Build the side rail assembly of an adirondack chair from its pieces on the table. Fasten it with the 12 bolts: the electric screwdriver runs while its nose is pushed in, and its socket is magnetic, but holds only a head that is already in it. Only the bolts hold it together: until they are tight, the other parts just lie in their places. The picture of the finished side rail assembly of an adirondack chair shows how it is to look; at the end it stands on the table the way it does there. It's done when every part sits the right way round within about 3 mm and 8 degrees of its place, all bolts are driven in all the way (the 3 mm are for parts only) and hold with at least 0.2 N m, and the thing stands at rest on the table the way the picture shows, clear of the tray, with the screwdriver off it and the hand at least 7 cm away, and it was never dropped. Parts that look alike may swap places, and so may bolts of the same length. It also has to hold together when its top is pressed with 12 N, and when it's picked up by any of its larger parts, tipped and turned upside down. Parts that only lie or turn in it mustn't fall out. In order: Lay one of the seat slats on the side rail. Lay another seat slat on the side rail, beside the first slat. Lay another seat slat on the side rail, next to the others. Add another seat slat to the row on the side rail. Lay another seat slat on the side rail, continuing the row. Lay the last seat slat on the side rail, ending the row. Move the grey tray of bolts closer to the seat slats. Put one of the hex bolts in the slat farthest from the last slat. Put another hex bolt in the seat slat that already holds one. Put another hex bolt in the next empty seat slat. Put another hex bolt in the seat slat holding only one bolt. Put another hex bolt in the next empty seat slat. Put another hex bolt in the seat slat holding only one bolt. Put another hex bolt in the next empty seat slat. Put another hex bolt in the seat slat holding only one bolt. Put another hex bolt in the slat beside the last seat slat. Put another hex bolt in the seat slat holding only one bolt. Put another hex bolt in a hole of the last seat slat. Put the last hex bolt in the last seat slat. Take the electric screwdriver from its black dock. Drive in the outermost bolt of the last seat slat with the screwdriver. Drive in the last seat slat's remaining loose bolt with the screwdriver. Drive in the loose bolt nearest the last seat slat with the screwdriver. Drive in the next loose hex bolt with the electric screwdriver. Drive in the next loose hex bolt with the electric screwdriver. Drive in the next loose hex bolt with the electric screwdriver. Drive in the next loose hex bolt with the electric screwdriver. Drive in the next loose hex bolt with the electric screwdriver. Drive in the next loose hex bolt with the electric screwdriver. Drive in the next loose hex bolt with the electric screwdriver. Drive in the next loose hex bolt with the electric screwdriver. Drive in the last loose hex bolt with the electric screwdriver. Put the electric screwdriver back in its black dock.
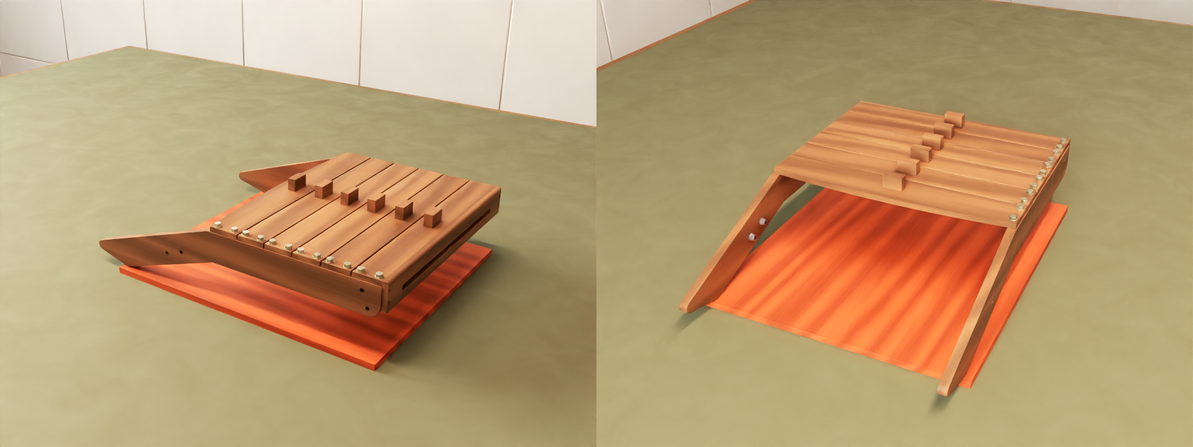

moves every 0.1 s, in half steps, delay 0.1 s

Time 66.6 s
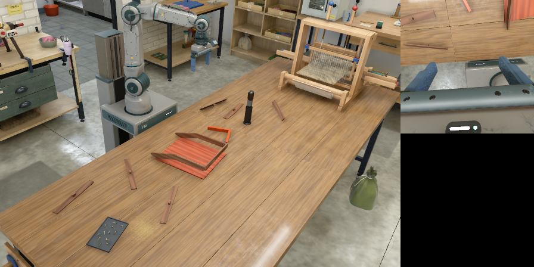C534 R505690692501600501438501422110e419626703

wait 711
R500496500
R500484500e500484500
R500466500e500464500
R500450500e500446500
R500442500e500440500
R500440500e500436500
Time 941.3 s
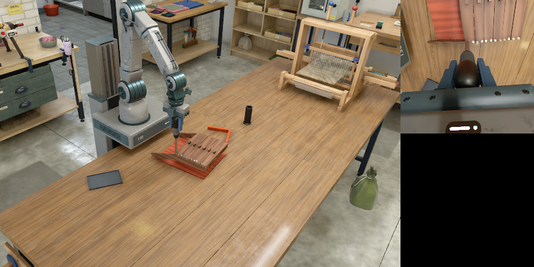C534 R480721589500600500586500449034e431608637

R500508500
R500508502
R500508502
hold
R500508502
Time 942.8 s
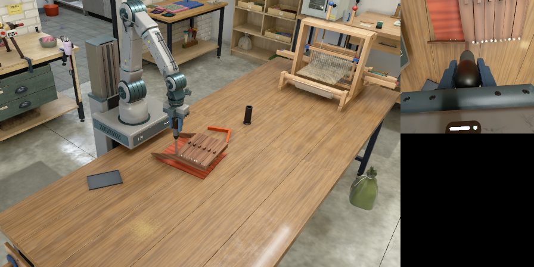C534 R480722590500600500586500449034e431608637

hold
R500508502
R500510502
hold
hold
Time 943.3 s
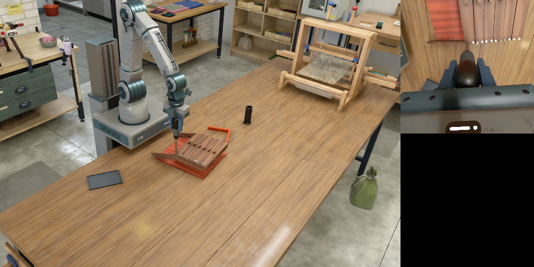C534 R480722589500600500586500449034e431608637

hold
hold
hold
hold
hold
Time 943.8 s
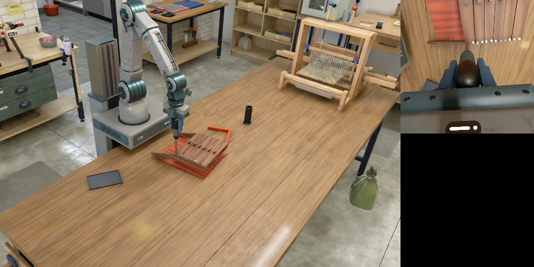C534 R480723589500600500586500449034e431608637

hold
R500508500
R500510500
R500510500500500500500
hold
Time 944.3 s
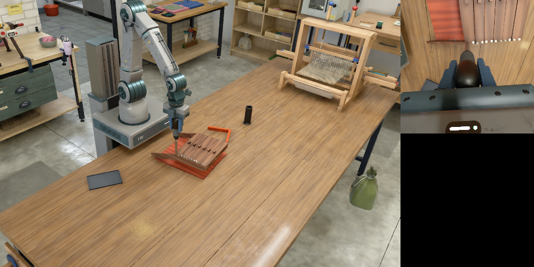C534 R480723589500600500587500450034e431608636

R500508502
hold
hold
hold
hold
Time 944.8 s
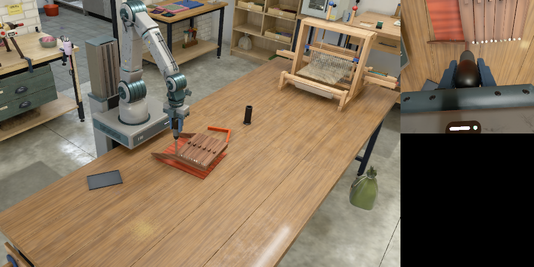C534 R480723590500600499586500449034e431608637

hold
hold
hold
R500504500
R500500500
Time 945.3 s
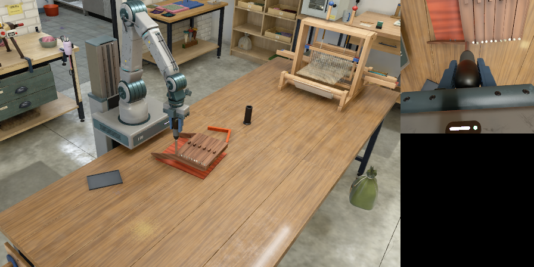C534 R480723590500600499586500449034e431608637

R502498502
R504498504496500502500
R507500511491500505500
R509502515489498507500
R510504517485498509500
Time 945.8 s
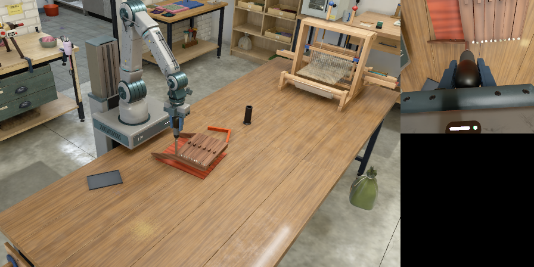C534 R480722591498600497586500449034e431608638

R510504519485500509500
R512504521483500510500
R512506521483500510500
R512506521485500511500
R510508519487500509500
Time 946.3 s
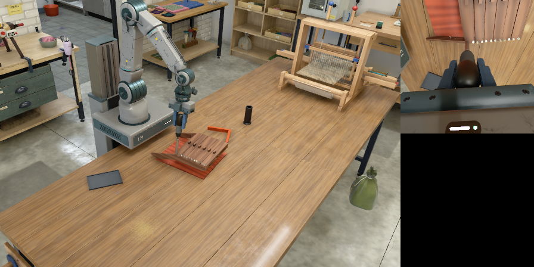C534 R483722596490598482586500450034e432608640

R510508519487500509500
R510508519487500509500
R509508515489500507500
R507508513493500505500
R505506509496500504500
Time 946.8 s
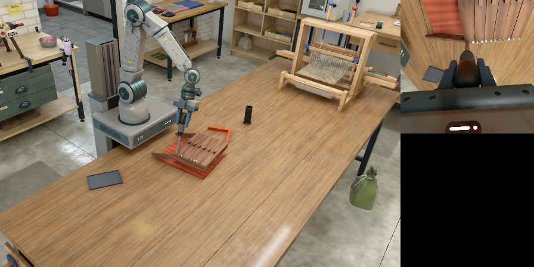C534 R486724600482593469586500450034e436608639

R503504508496500504500
R502498504
R500492502
R498484498504500498500
R497480494506500497500
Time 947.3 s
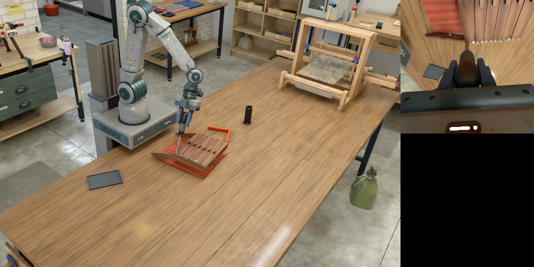C534 R487723602480592466586500450034e437608639

R493476485513500493500
R488478477519500488500
R485482470523500486500
R485486468526500484500
R487490467523500486500
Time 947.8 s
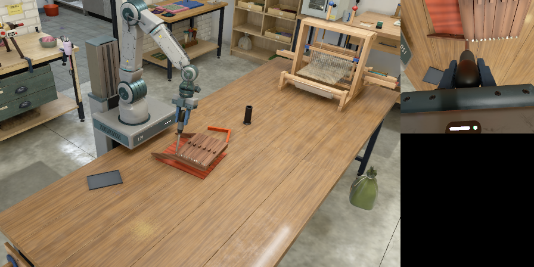C534 R485719598487597478586500450034e431607641

R487494467523500486500
R489498471521500488500
R488500475519500488500
R494500483511500491500
R497498492504500496500
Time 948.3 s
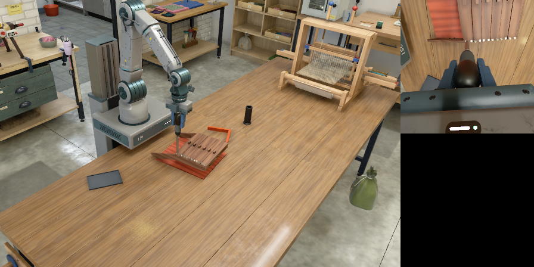C534 R481718589499600499586500450034e430607638

hold
hold
hold
hold
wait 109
R506500501498500502500
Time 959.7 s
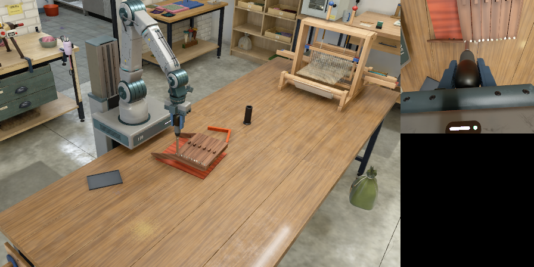C534 R481718589500600500587500450034e430608638

R512500503496500504500
R518500504493500505500
R520500504493502505500
R516500504493502505500
R512500503496500504500
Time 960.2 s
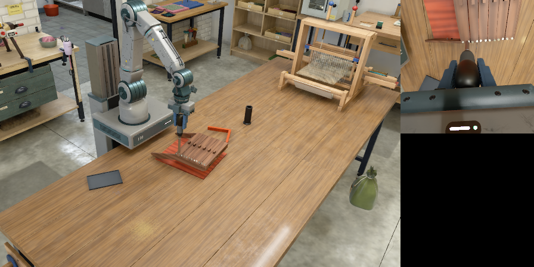C534 R485718589496600495586501449034e432608637

hold
hold
hold
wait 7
R500500498
R500504498
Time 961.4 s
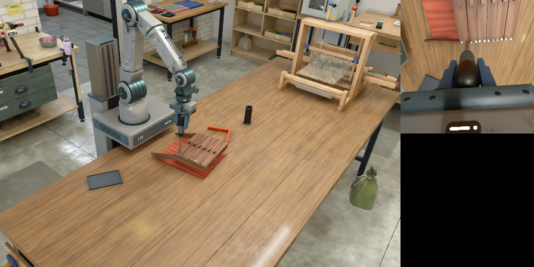C534 R486719590495600494586501449034e433608637

R500508498
R500510500
R500510500
R500512500
hold
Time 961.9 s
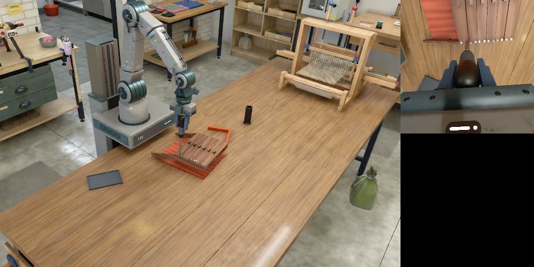C534 R486720589495600494586501449034e434608636

R498506500500500500500
R498506502
R498508498502500496500
R495506493505500494500
R493506491507500493500
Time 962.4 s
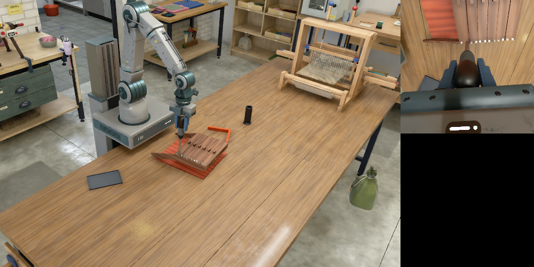C534 R485721589496600495586501449034e434608635

R495506491507500495500
R495508491505500494500
R495508493502500496500
hold
R500506498500500498500
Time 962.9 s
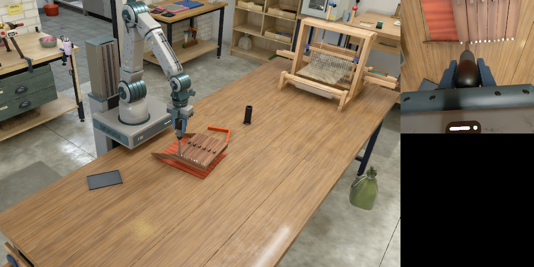C534 R484722587500600499586500449034e434608634

R500508498
hold
R500508500
hold
R500508500
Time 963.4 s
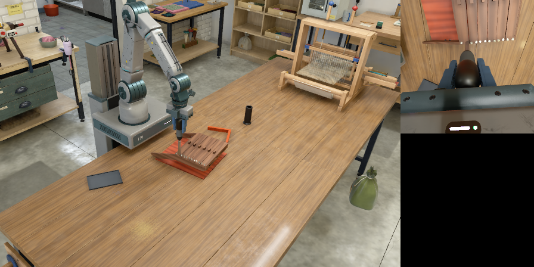C534 R484722587500600500586500449034e434608634

hold
R500508500
R500508498
hold
R500510498
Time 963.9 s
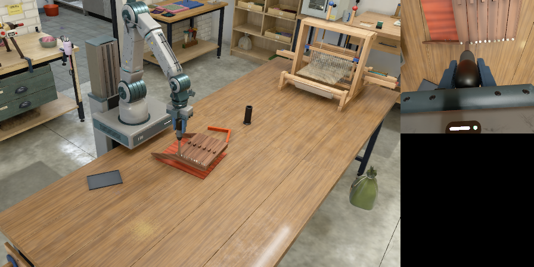C534 R484722587500600500586500450034e434608634

R500508500
R500508500
hold
R500510500
hold
